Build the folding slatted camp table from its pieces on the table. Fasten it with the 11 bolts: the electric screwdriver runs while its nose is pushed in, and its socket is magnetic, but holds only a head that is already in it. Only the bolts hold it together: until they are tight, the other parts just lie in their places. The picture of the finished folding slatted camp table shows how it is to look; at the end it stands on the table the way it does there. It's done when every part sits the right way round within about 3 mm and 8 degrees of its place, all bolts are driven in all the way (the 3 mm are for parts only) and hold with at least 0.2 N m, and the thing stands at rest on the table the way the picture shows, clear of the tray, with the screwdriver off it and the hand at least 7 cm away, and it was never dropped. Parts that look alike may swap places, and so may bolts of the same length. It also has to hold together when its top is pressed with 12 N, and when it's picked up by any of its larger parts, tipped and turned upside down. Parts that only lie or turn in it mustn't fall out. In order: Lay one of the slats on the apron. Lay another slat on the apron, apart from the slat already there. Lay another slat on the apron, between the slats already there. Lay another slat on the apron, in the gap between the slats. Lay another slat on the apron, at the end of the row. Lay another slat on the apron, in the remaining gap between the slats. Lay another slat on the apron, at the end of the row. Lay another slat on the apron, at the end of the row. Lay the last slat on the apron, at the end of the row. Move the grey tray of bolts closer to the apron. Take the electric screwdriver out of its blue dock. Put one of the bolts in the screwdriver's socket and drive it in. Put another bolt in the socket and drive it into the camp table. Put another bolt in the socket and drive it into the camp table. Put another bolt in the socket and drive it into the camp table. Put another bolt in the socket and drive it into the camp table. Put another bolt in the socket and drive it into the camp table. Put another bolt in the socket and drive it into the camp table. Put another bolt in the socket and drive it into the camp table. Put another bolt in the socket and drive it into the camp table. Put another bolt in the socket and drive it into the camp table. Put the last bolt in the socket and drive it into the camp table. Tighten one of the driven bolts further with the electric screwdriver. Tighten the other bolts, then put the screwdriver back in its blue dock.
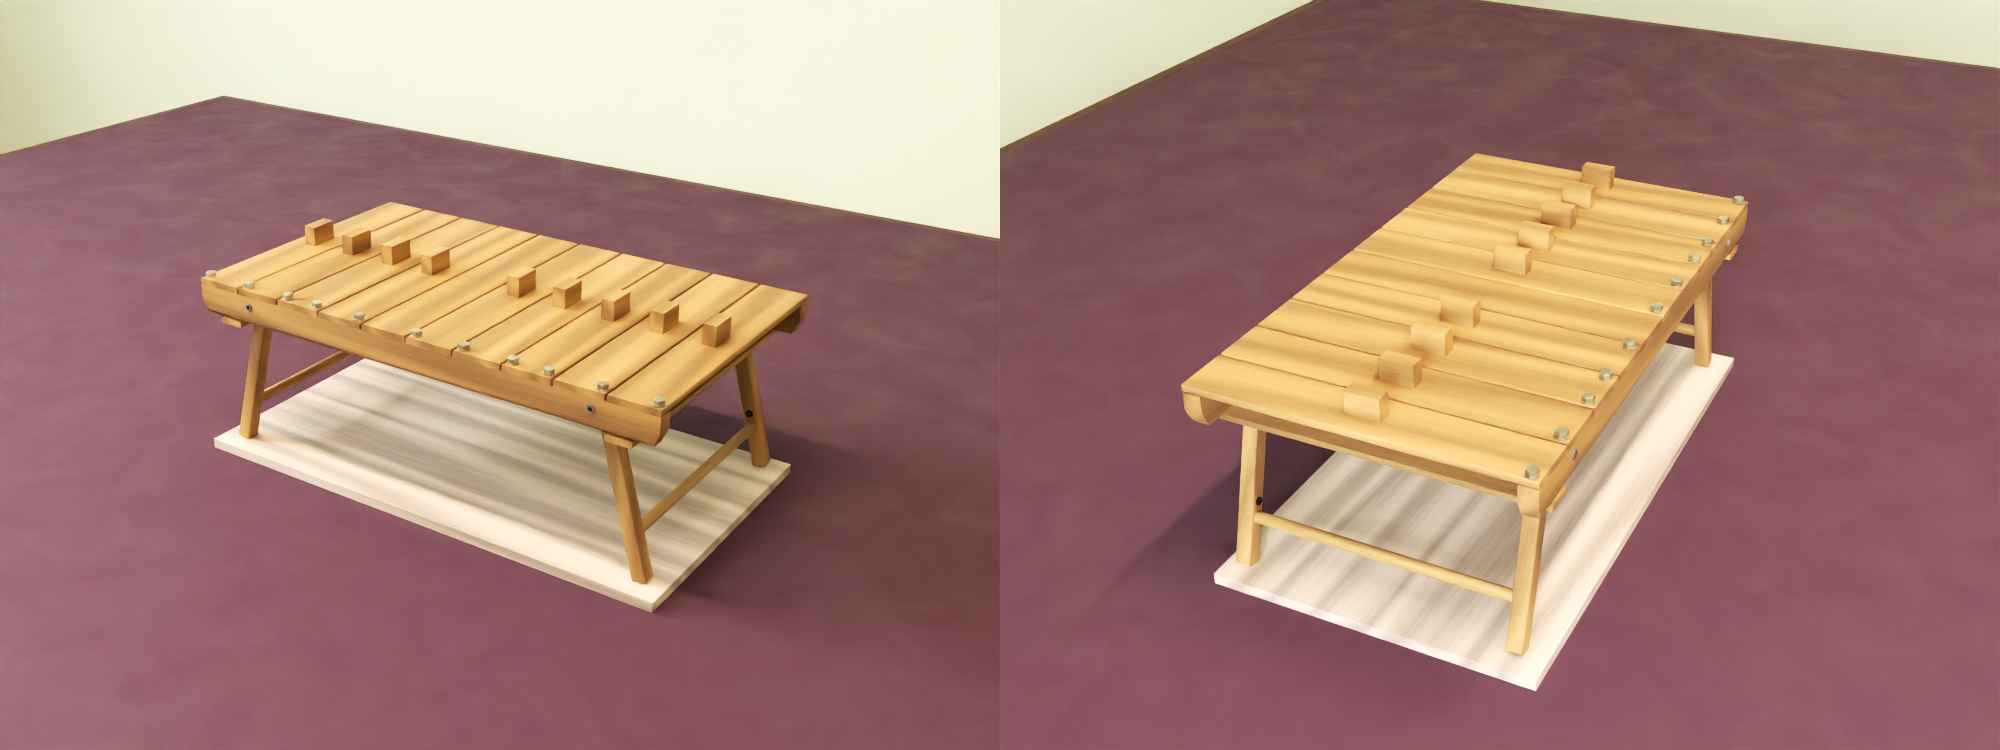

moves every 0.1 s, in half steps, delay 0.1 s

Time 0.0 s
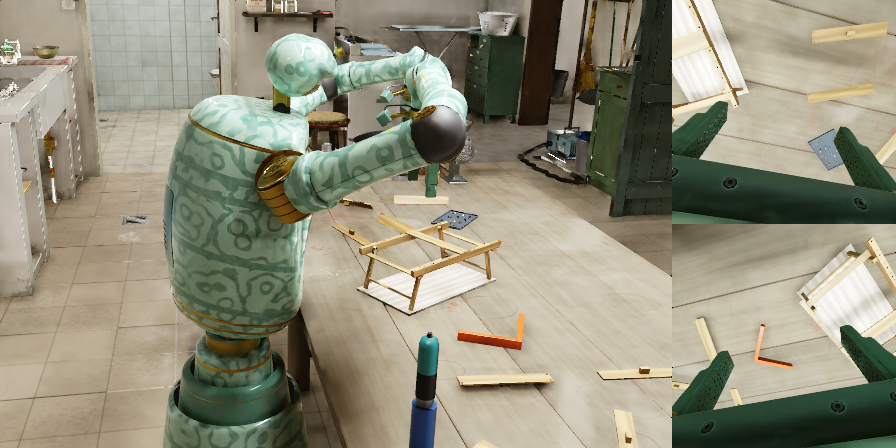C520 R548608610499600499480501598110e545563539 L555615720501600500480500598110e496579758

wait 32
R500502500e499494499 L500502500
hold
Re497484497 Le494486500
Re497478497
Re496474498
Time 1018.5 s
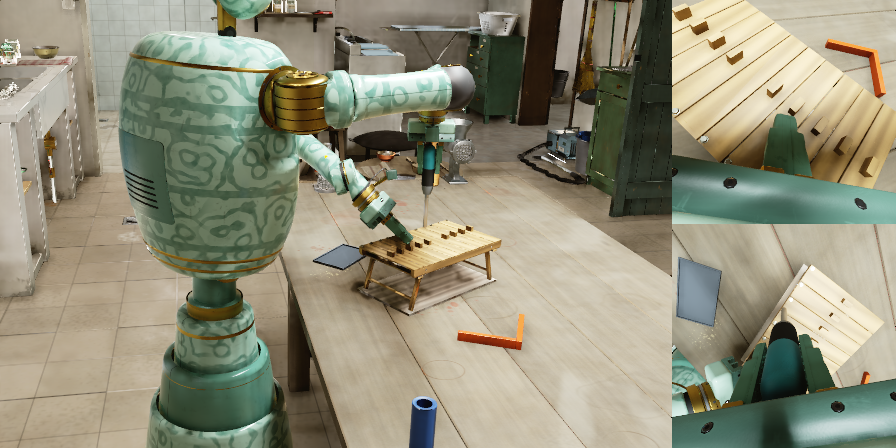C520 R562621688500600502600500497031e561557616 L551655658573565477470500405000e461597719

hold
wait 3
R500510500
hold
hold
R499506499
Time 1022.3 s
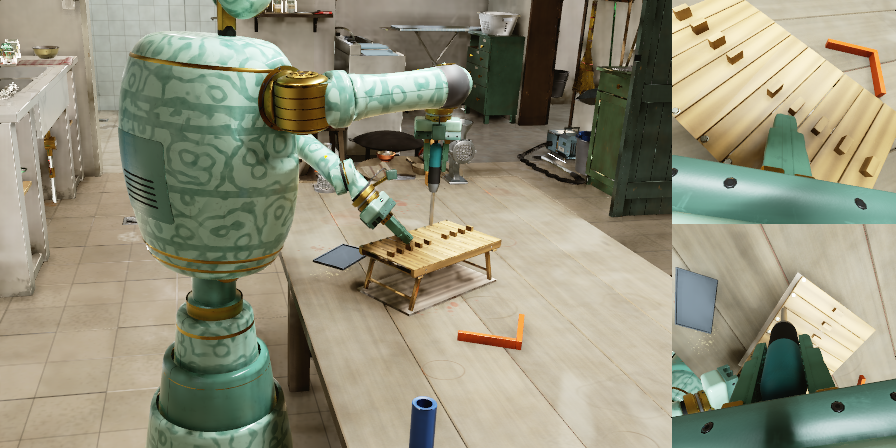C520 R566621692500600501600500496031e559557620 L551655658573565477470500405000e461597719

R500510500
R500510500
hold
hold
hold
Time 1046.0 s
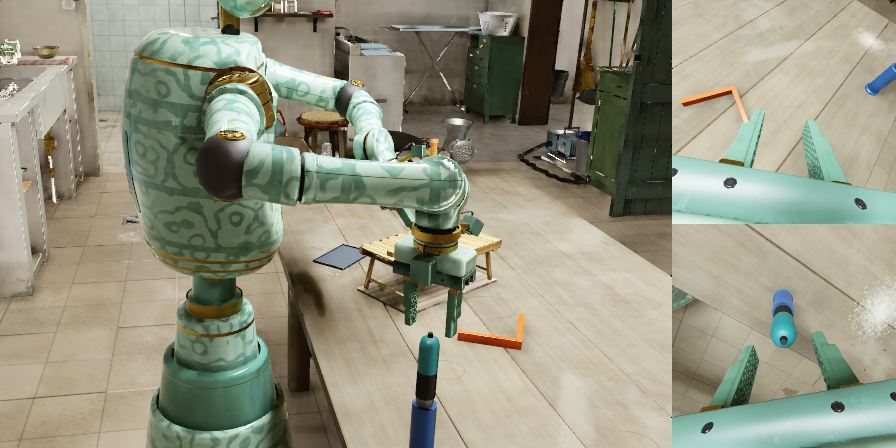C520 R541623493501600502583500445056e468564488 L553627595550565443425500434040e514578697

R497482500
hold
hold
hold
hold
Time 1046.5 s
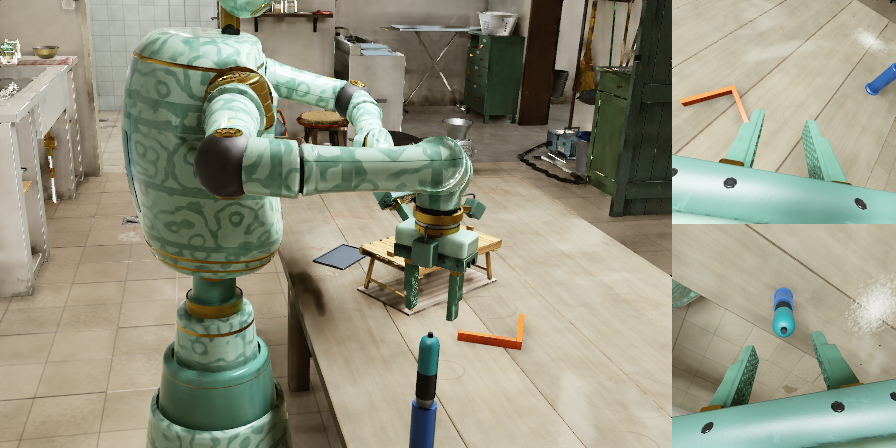C520 R541620493501600501583500445056e468564488 L553627594550565443425500434040e514578697

hold
hold
hold
hold
hold
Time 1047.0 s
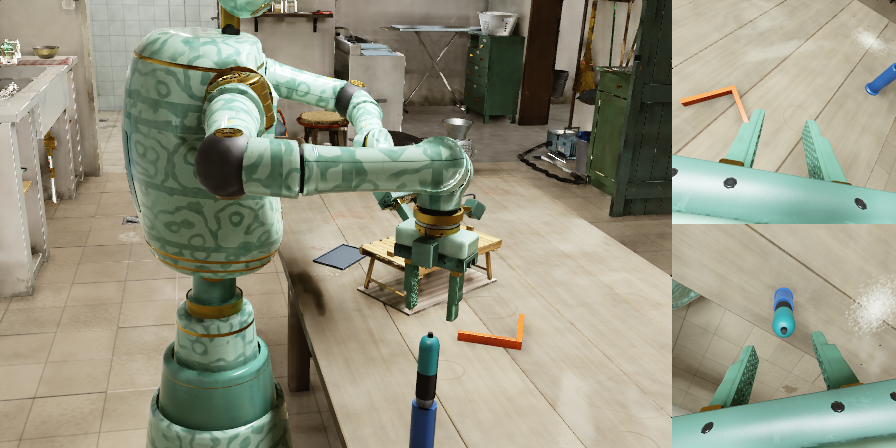C520 R541620493501600501583500445056e468564488 L553627594550565443425500434040e514578697

done
